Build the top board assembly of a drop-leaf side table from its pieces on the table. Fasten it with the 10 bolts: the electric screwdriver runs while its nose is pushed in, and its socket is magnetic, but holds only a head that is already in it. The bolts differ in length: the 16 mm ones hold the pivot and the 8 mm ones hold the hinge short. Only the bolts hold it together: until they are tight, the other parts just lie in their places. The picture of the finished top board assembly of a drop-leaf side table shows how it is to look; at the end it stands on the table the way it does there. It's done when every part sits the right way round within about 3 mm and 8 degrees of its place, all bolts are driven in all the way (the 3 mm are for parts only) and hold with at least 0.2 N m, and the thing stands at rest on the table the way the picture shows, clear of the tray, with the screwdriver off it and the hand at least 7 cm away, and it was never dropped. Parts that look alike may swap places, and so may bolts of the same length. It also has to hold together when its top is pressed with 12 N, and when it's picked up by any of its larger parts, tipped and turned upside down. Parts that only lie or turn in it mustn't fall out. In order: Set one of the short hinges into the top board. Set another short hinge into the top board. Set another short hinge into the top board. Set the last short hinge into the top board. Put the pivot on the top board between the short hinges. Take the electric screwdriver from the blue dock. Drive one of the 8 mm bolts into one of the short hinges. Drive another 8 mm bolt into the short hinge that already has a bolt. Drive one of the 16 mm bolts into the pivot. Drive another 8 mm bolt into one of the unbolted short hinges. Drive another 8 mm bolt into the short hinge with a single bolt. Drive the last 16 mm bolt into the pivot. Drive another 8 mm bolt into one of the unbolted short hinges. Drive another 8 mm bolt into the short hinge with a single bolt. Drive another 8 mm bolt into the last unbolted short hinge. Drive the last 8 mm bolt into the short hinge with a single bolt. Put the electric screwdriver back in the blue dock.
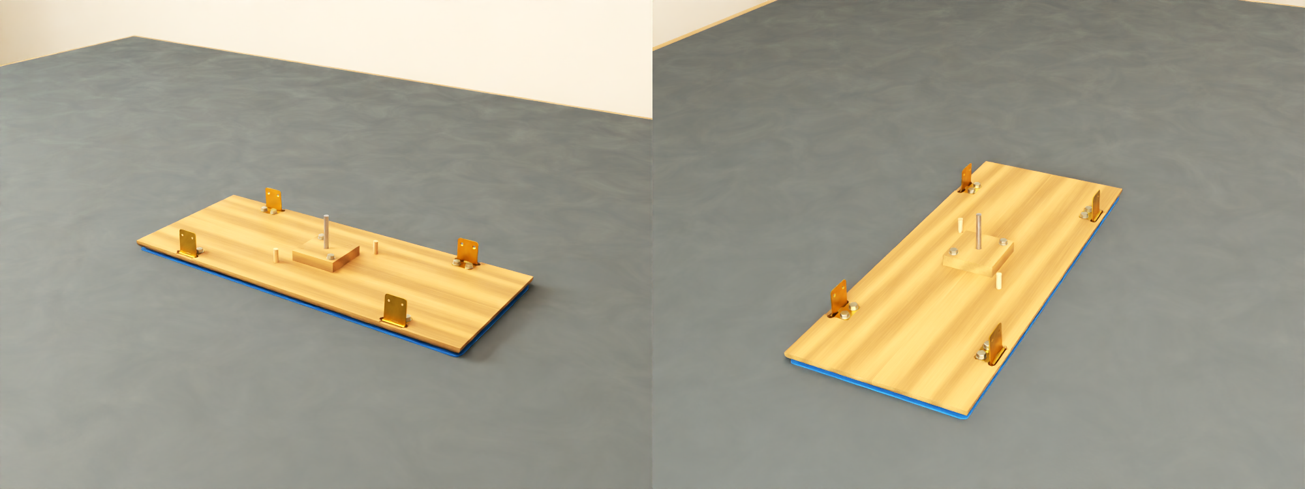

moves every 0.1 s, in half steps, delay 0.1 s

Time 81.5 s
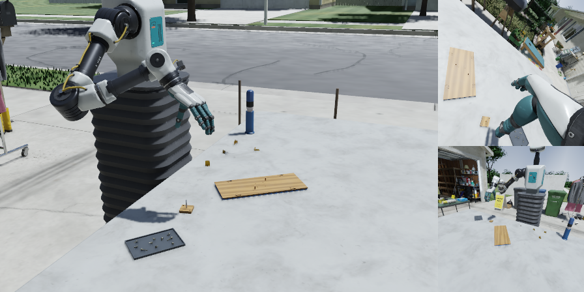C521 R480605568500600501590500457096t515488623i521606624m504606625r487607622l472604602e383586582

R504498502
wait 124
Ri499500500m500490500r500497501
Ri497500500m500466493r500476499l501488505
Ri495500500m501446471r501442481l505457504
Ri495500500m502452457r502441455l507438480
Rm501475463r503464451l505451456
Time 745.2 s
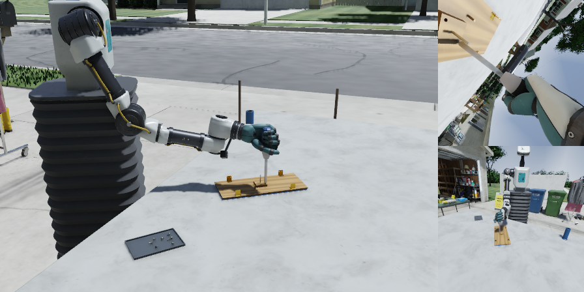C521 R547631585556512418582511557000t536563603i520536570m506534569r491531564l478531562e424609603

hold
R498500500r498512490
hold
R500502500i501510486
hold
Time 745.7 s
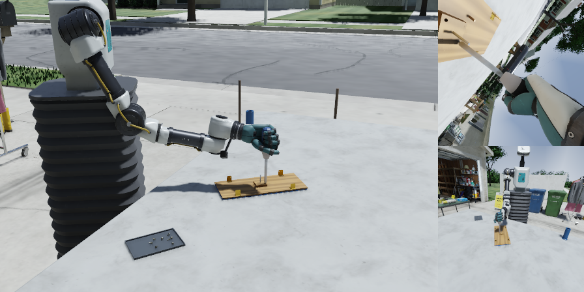C521 R547632585556512418582511557000t536563603i520536569m506534569r491531564l478531562e424609603

R498502500
Rm500511492
hold
R498502500
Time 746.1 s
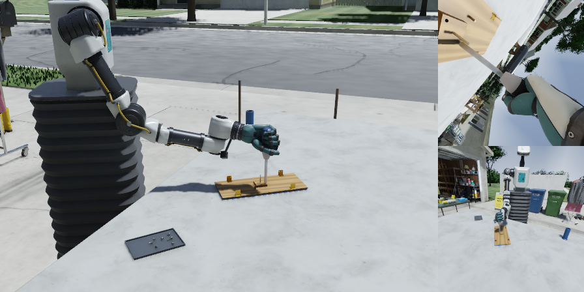C521 R547632585556512418581511557000t536563603i520536570m506534569r491531564l478531562e424608603

hold
hold
Rm499511492
R498502500
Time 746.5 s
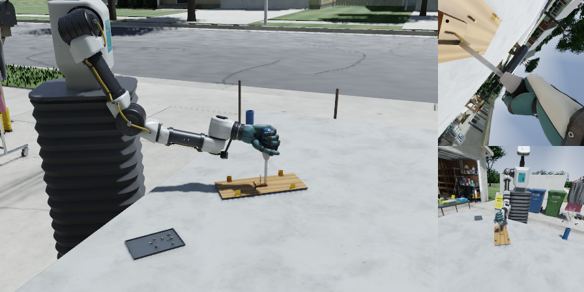C521 R547632585556512418581511557000t536563603i520536570m506534569r491531564l478531562e424608603

hold
hold
Rl501508484
hold
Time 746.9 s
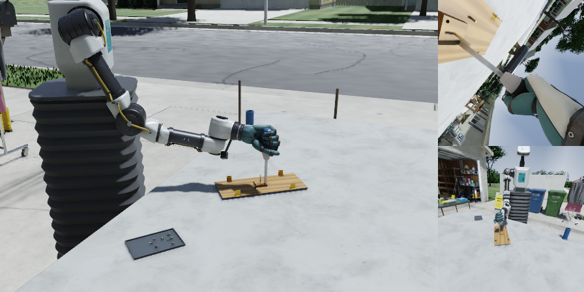C521 R547632585556512418581511557000t536563603i520536570m505534569r491531564l478531562e424608603

hold
Rr499513491
R498502500l502509484
hold
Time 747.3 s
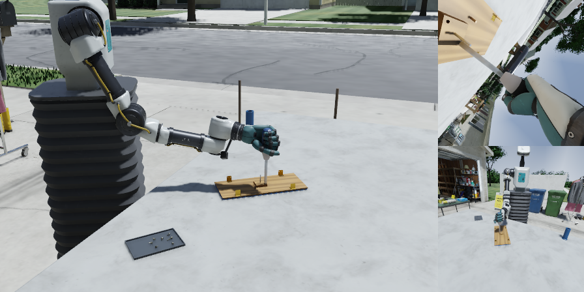C521 R547632585556512418581511557000t536563603i520536570m505534569r491531564l478530562e424608603

hold
hold
hold
Ri501510487
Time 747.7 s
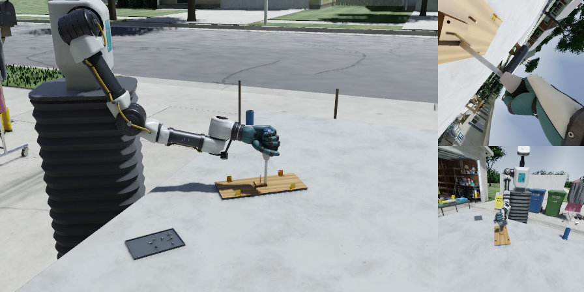C521 R547633585556512418581511557000t536563603i520536570m505534569r491531564l478530562e424608603

hold
hold
R496502500r498512490
Rl502509484
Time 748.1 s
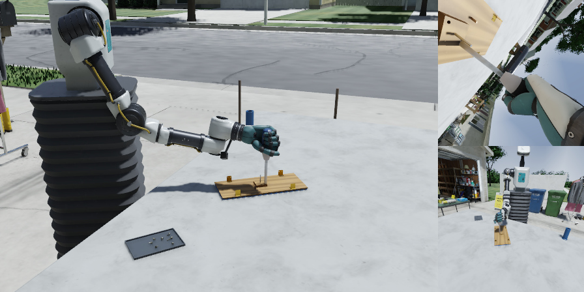C521 R547633585556512418581511557000t536563603i520536570m505534569r491531564l478530562e424608603

R498500500
R498500500
hold
hold
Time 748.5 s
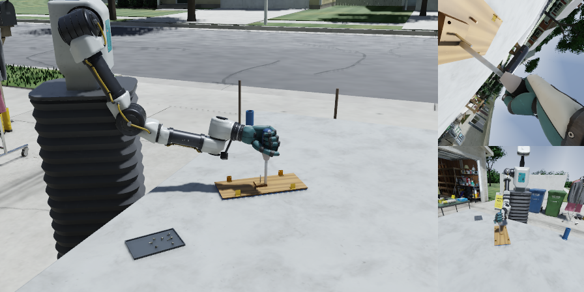C521 R547633585556512418581511557000t536563603i520536570m505534569r491531564l478530562e424608603

R498502500
hold
hold
Rm500510491
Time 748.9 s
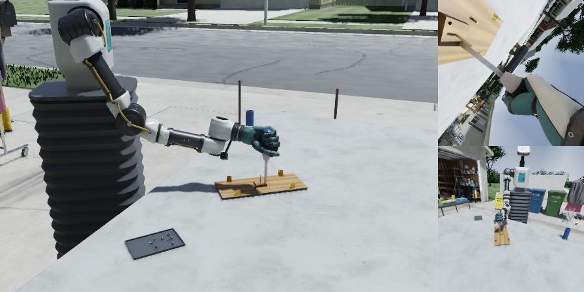C521 R547633585556512418581511557000t536563603i520536570m505534569r491531564l478530562e424608603

hold
hold
hold
hold
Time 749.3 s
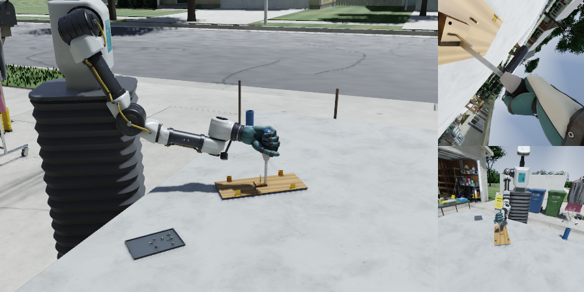C521 R547633585556512418581511557000t536563603i520536570m506534569r491531564l478531562e424608603

hold
hold
Ri500510486m499511492
hold
hold
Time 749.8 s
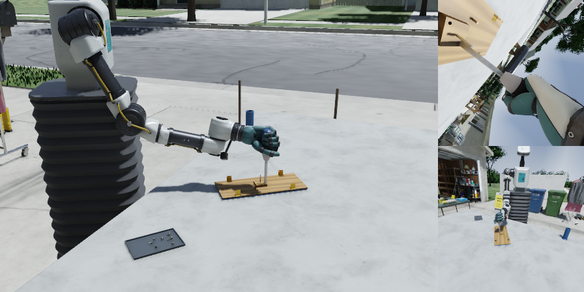C521 R547633585556512418581511557000t536563603i520536570m505534569r491531564l478531562e424608603

R498498500496496498500l503509484
R500494502496488498500
R506492508494484502500
R517492519484488511500
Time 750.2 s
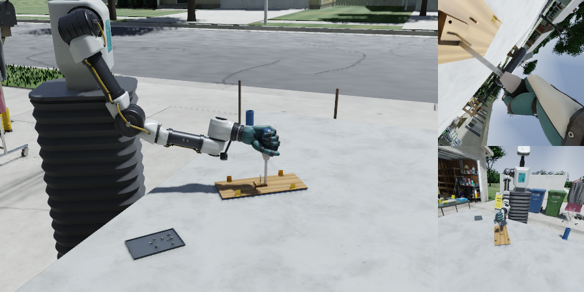C521 R548632586561512422577512562000t536563603i519536570m505534569r491531564l478531562e423609601

R527494531475496519500
R531498539469500523500
R533502539469498523500l502509484
R531506537471498523500i501510486
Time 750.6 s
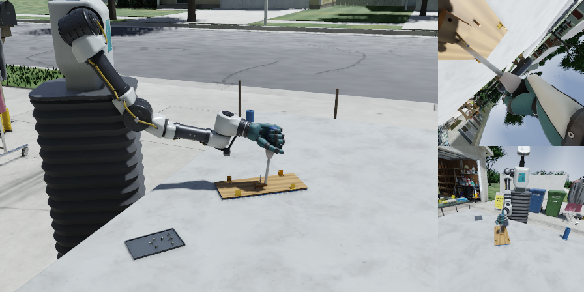C521 R554633593561507421572535560000t536563603i519536570m505534569r491531564l478531562e432604609

R527506531473500521500
R519504523479500515500
R511502514488500508500
R504498506
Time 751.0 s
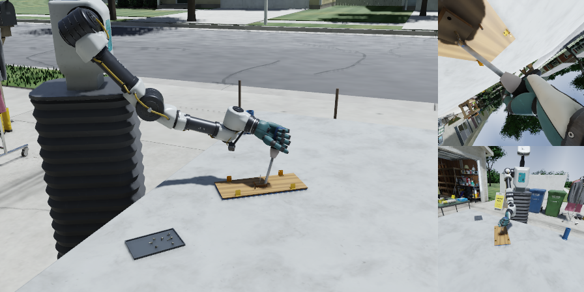C521 R559634598561504421566552553000t536563603i520536569m505534569r491531564l478531562e440598614

R500492504
R500488502
R502480504
R506468510
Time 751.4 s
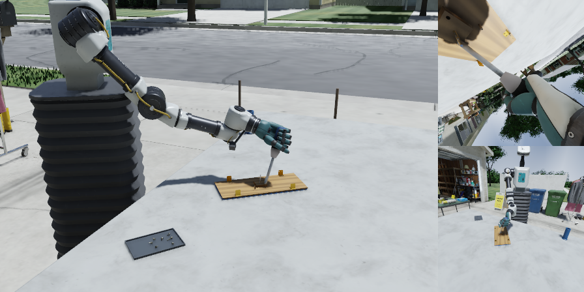C521 R560633598561504421566553553000t536563603i520536570m505534569r491531564l478531562e440597614

R506464512l501509484
R502476508
hold
R498494502
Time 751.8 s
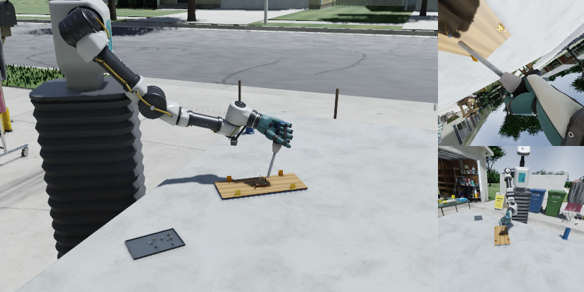C521 R561629600561503421567552553000t536563603i520536570m505534569r491531564l478530562e440597615

hold
hold
hold
hold
hold
hold
Rr498513491
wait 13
Rm500511492
hold
hold
hold
Rl502509483
hold
hold
Rr499512490
hold
hold
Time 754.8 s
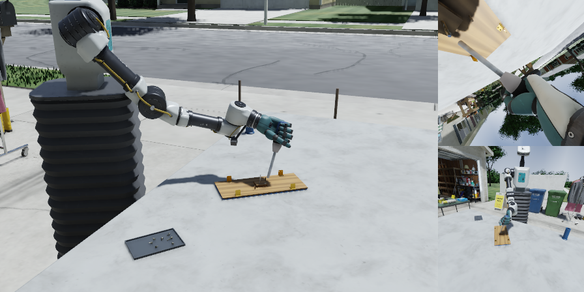C521 R561629600561502421567552553000t536563603i520536569m506534569r491531564l478530562e440597615

Rl502509484
hold
hold
Rr498512491
hold
hold
hold
Rm499511492
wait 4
Rr498512491
hold
Ri501510487
R496490492502502500500
R493482478500506500500
R486472455500514498500
R478462437500520496500
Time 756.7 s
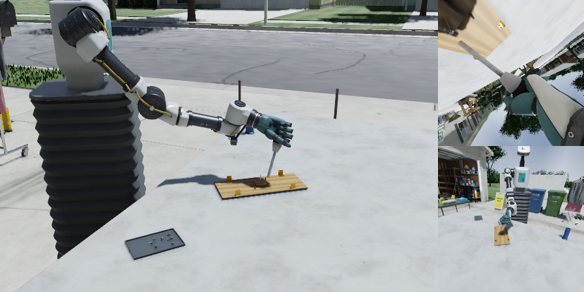C521 R560627596559502419569552551000t536563603i520536570m506534569r491531564l478530562e439598614

R469454425500524496500
R461452421500524496500
R455450420500524498500
R451454420502526500500
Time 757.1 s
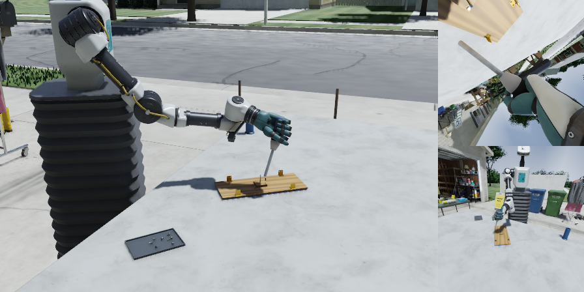C521 R553619580545501411578549539000t536563603i520536570m506534569r491531564l478530562e435602610

R445454422504524500500l502509485
R439456424506522500500
R433458426508522502500
R430464429510520504500
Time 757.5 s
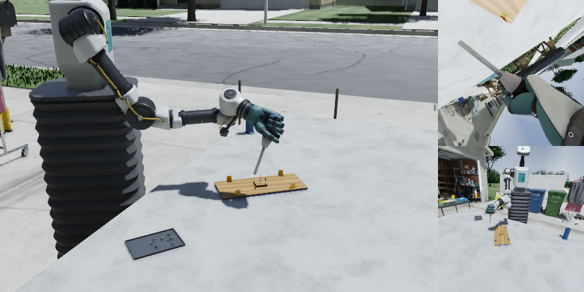C521 R541611563530504405583549528000t536563603i520536570m506534569r491531564l478530562e430606604

R428482429510520504500
R429504427506522504500
R429516425504524502500i501509486
R431516425504524500500
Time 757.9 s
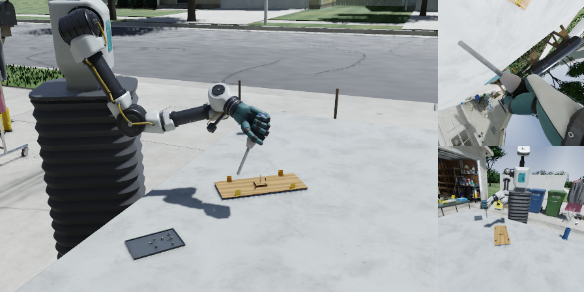C521 R526610547516509402585550519000t536563603i520536570m506534569r491531564l478530562e423609594

R429512427504524498500
R425510427502526498500
R422506429500526498500
R422502431500524498500
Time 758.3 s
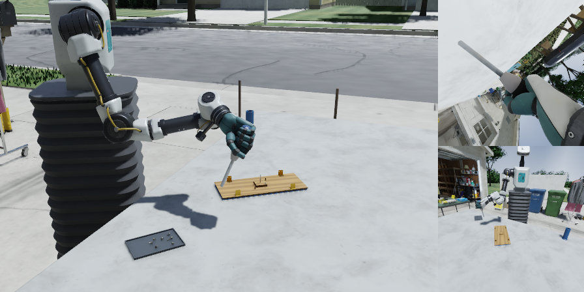C521 R510614531499511401587549504000t536563603i520536569m506534569r491531564l478530562e414610582

R420494435500524496500
R418488435498524494500
R416482439498524494500
R416476445496524494500
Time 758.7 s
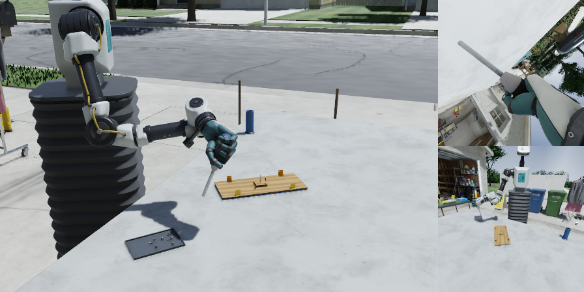C521 R493613516482510402588546489000t536563603i520536569m506534569r491531564l478530562e403608568

R416474449494524494500i500509486
R416476449494524492500
R422500455496524494500
R429540461498522496500
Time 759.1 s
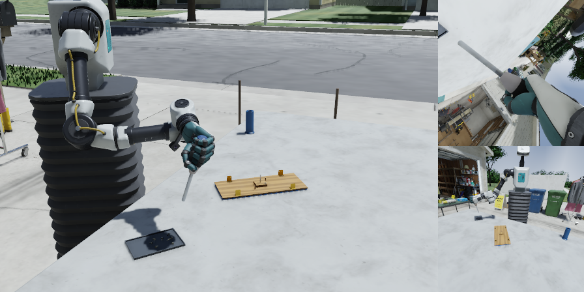C521 R475609505467508406587541473000t536563603i520536569m505534569r491531564l478530562e392601554

R433568468498520496500
R431574472498518496500
R435564476498514496500
R443550480498512498500
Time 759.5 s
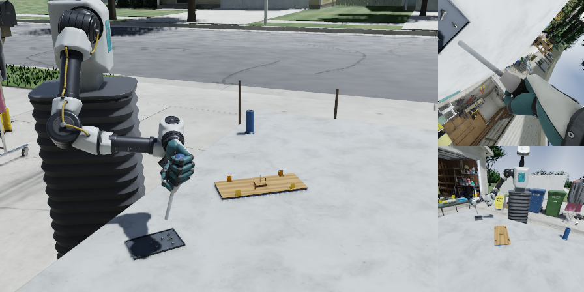C521 R459623498454507411583538460000t536563603i520536569m505534569r491531564l478530562e383599552

R460538487498508498500
R480534495
R496522502
R502506502l501509485
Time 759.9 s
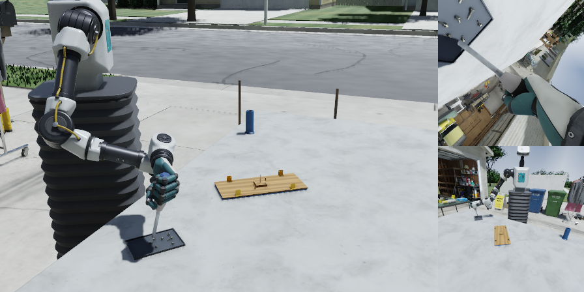C521 R452632495450506413582536455000t536563603i520536569m505534569r491531564l478530562e381600554

R502498502502500498500
hold
hold
hold
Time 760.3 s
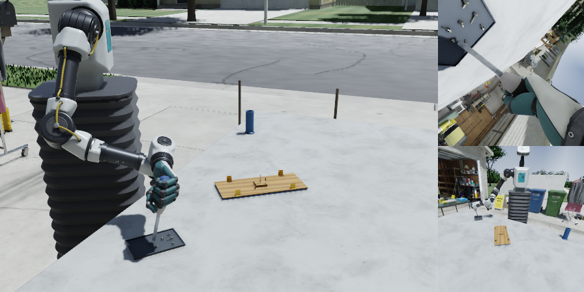C521 R452633495450507414582536456000t536563603i520536569m505534569r491531564l478531562e381600554

hold
hold
hold
hold
hold
hold
hold
hold
hold
hold
Rl502509486
hold
hold
hold
hold
hold
hold
hold
hold
Rl501509485
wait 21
R494496502500504500500
R488498502500510498500
R490502502
R494502502500504500500
